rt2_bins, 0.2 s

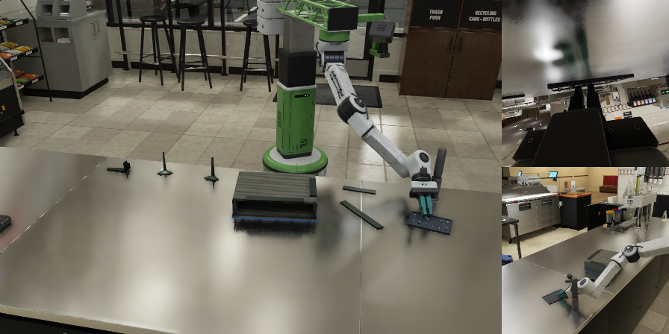R 1109 34 24, 79 -29 -53, 35 94 0, 10. Base. Camera 2322 -1020 965, -85 26 -45, 30 95 -1

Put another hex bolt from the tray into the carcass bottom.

0 128 128 126 128 128 128 227 128 128 128
